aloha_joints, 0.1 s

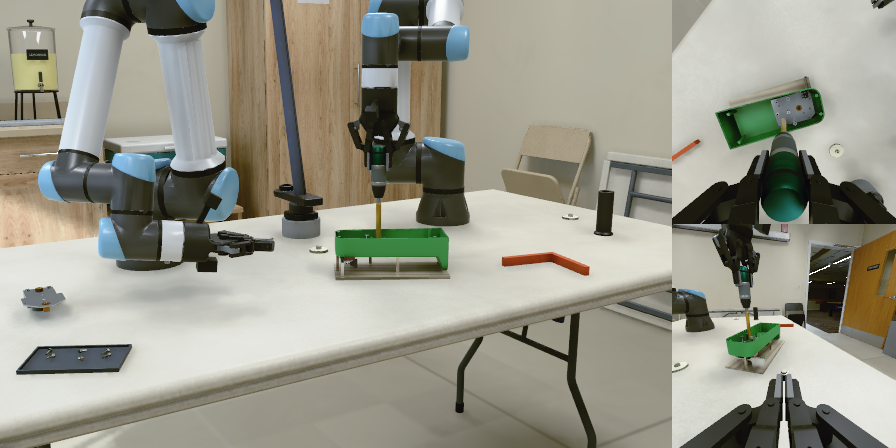R joints -48 13 141 76 33 10, 412 -309 101, 25 96 -11, 97 -26 0, 2. L joints 39 4 102 107 90 -6, 371 -10 241, 2 -2 -100, -71 -71 0, 33. Camera 1699 -909 452, -84 50 -21, 51 86 0
[0.685, 0.074, 1.773, 1.865, 1.564, -0.101, 0.38, -0.830, 0.224, 2.465, 1.321, 0.577, 0.171, 0.02]

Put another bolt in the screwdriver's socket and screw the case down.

[0.685, 0.073, 1.772, 1.863, 1.563, -0.101, 0.27, -0.830, 0.224, 2.464, 1.323, 0.576, 0.173, 0.00]
